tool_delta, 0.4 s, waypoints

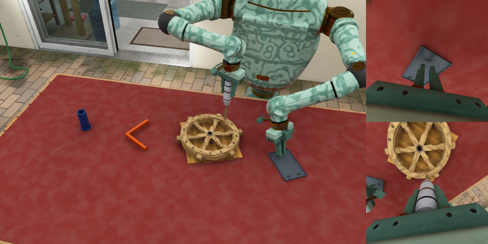R 183 787 1035, 0 100 -1, -73 0 68, 37. L 393 947 840, 18 95 -24, 80 0 60, 12. Base. Camera 985, -1 68 73, 100 1 0

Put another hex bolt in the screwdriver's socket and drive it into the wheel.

R500500498501499500490 L501505498480511423500 B500501500
